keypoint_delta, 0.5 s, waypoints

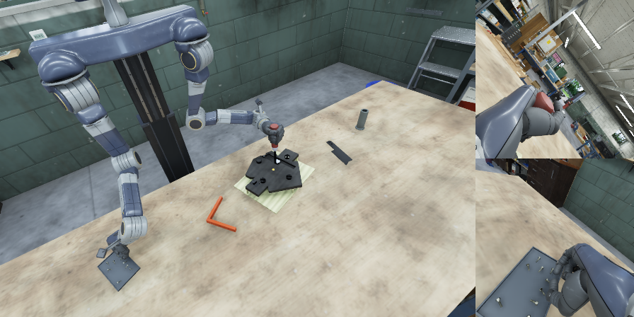R -549 806 379, -17 96 -23, -86 -3 51, 1, tips 18 35 107, 19 59 108, 6 43 74, -10 41 65, -21 39 60. L 60 582 717, -33 -11 -94, -94 11 32, 0, tips 36 -63 102, 19 -34 73, 6 -33 72, -9 -29 67, -21 -29 65. Base. Camera 829, -8 68 73, 99 12 0

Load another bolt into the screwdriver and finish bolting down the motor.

R498502498494500500503500497t500500500i500500500m500500500r500500499l500500499 L500506500496496502504496499t497497499i502491482m501489482r499486488l499489482 B500500500
